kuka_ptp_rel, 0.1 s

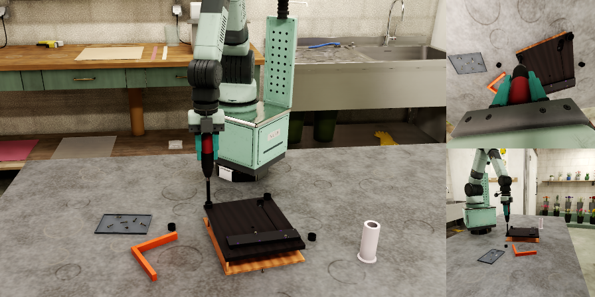R joints -28 21 -4 129 6 27 -24, 333 128 219, 2 4 -100, -68 74 1, 34. Camera 1141 840 712, -71 -58 -40, -63 78 0

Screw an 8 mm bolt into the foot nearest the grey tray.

PTP_REL {A1 -0.04, A2 0.29, A3 0.06, A4 0.03, A5 0.05, A6 -0.33, A7 0.04}
GRIP(0.0)
